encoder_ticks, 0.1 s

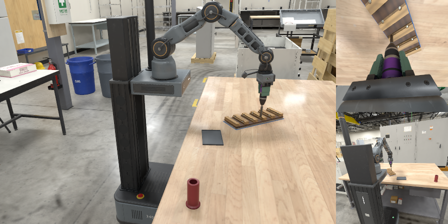R joints 4 50 84 2 44 -20, 597 -31 170, 5 2 -100, -26 97 0, 36. Torso joints 584. Base. Camera 436 -1423 616, -23 90 -38, 97 24 -3
2089,2612,3005,2066,2543,1824,36,584,0,0,2048

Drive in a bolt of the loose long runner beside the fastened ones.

2089,2616,3006,2067,2536,1823,25,584,0,0,2048
